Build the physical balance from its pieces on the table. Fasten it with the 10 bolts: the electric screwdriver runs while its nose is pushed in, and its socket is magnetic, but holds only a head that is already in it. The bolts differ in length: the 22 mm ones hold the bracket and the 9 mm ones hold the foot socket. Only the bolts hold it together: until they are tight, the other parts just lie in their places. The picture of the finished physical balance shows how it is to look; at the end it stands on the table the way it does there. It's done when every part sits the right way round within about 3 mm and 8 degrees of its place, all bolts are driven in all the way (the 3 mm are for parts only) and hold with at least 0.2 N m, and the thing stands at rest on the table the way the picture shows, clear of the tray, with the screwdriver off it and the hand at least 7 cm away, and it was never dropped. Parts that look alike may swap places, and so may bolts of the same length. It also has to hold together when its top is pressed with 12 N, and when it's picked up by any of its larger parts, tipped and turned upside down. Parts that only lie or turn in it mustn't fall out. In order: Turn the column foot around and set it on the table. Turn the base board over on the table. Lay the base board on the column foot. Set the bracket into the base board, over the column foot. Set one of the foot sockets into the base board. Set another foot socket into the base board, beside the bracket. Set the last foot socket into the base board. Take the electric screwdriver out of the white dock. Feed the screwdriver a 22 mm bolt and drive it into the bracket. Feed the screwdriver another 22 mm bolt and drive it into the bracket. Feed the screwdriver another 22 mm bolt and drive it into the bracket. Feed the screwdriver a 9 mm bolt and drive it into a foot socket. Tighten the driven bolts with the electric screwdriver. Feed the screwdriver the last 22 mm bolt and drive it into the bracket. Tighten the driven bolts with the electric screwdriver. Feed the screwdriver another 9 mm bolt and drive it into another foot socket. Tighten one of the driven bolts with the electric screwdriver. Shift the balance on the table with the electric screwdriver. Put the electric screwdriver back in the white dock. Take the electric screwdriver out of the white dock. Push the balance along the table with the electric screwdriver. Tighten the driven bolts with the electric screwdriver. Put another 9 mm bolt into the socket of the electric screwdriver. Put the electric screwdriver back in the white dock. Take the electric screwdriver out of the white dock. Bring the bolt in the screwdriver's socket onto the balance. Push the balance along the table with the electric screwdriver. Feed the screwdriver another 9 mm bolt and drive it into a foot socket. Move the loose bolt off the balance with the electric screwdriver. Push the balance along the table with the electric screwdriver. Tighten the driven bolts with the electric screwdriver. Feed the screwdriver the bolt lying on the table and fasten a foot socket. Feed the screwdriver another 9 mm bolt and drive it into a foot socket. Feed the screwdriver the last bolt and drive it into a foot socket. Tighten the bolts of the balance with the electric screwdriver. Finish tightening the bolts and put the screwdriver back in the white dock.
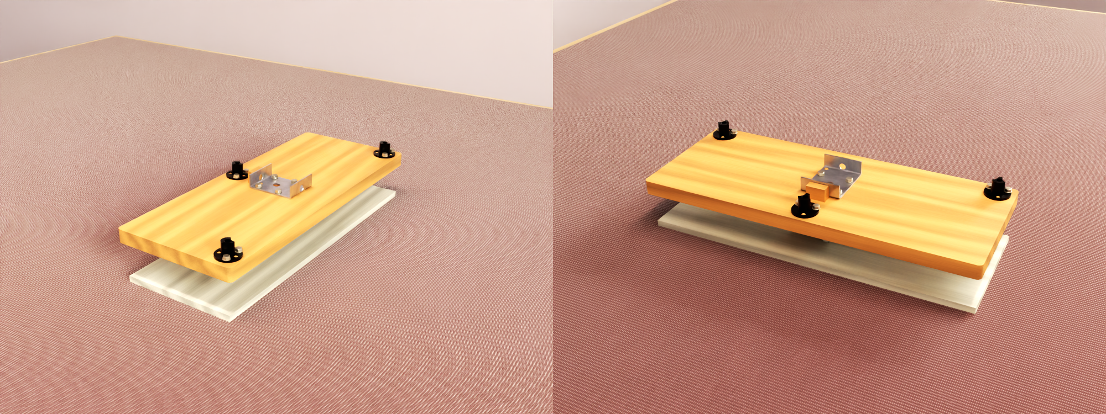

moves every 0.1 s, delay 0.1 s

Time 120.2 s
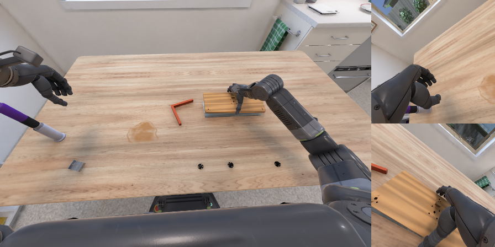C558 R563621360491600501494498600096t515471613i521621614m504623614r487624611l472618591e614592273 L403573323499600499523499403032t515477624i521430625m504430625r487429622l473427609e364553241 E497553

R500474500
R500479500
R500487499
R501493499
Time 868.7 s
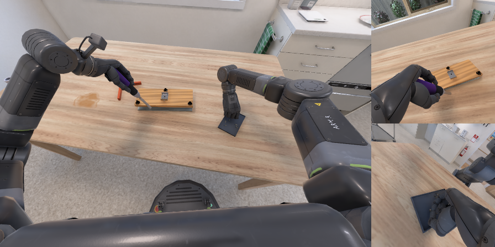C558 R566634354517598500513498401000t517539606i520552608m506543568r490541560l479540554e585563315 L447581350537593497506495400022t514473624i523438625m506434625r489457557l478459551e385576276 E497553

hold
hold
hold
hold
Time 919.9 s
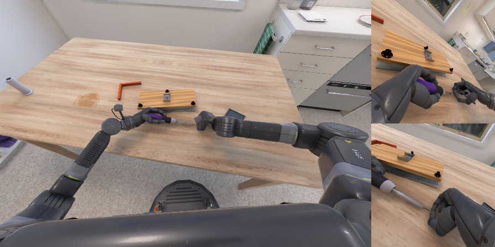C558 R519638337462592502502498600000t518538606i519550608m506544571r490540563l479540557e612582289 L475624337595530492498481402021t515473624i524439625m506435625r489457556l478459551e401613244 E497553

hold
hold
hold
hold
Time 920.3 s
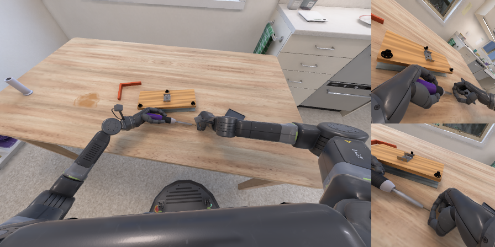C558 R519638337462592502502498600000t518538606i519550608m506544571r490540563l479540557e612582289 L475624337595530492498481402021t515473624i524439625m506435625r489457556l478459551e401613244 E497553

hold
hold
hold
hold
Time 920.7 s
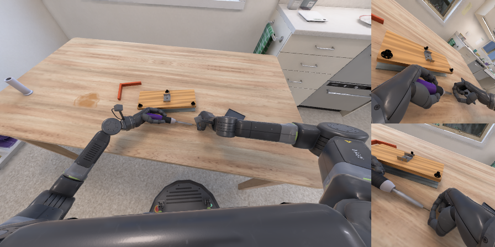C558 R519638337462592502502498600000t518538606i519550608m506544571r490540563l479540557e612582289 L475624337595530492498481402021t515473624i524439625m506435625r489457556l478459551e401613244 E497553

hold
hold
hold
hold
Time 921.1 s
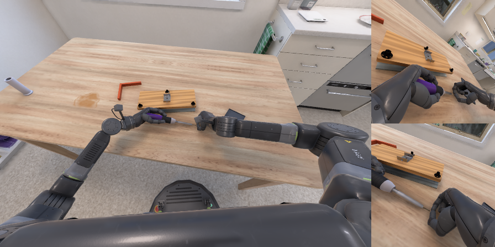C558 R519638337462592502502498600000t518538606i519550608m506544571r490540563l479540557e612582289 L475624337595530492498481402021t515473624i524439625m506435625r489457556l478459551e401613244 E497553

hold
hold
hold
hold
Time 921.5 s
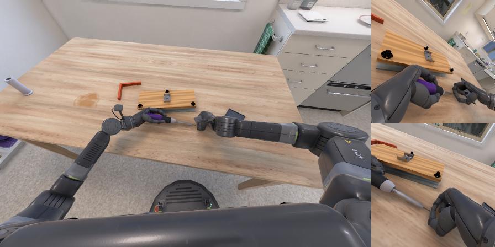C558 R519638337462592502502498600000t518538606i519550608m506544571r490540563l479540557e612582289 L475624337595530492498481402021t515473624i524439625m506435625r489457556l478459551e401613244 E497553

hold
hold
hold
hold
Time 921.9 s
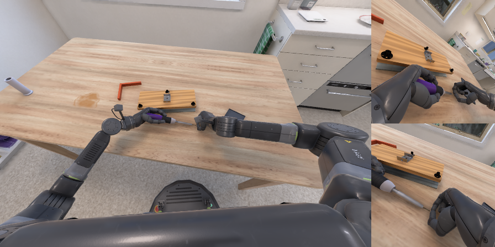C558 R519638337462592502502498600000t518538606i519550608m506544571r490540563l479540557e612582289 L475624337595530492498481402021t515473624i524439625m506435625r489457556l478459551e401613244 E497553

hold
hold
hold
hold
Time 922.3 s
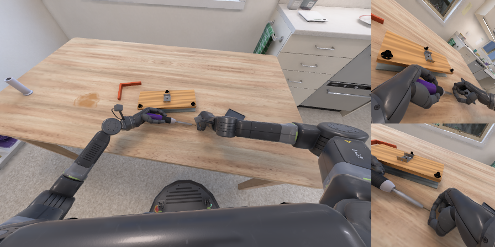C558 R519638337462592502502498600000t518538606i519550608m506544571r490540563l479540557e612582289 L475624337595530492498481402021t515473624i524439625m506435625r489457556l478459551e401613244 E497553

hold
hold
hold
hold
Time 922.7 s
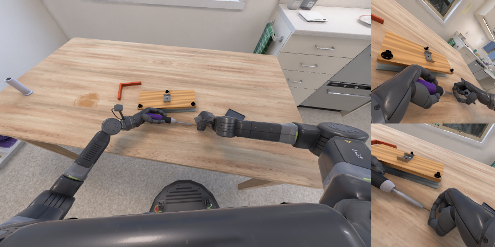C558 R519638337462592502502498600000t518538606i519550608m506544571r490540563l479540557e612582289 L475624337595530492498481402021t515473624i524439625m506435625r489457556l478459551e401613244 E497553

hold
hold
hold
hold
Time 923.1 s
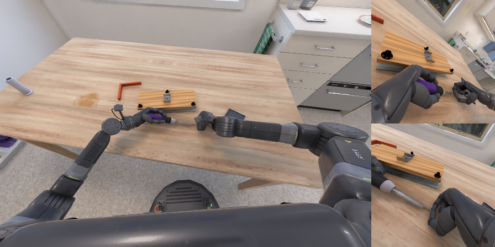C558 R519638337462592502502498600000t518538606i519550608m506544571r490540563l479540557e612582289 L475624337595530492498481402021t515473624i524439625m506435625r489457556l478459551e401613244 E497553

hold
hold
hold
hold
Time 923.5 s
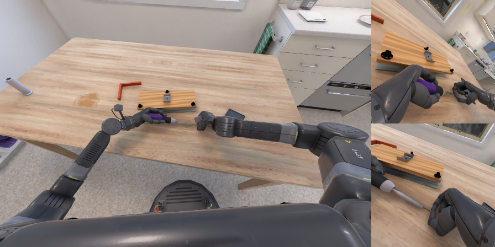C558 R519638337462592502502498600000t518538606i519550608m506544571r490540563l479540557e612582289 L475624337595530492498481402021t515473624i524439625m506435625r489457556l478459551e401613244 E497553

hold
hold
hold
hold
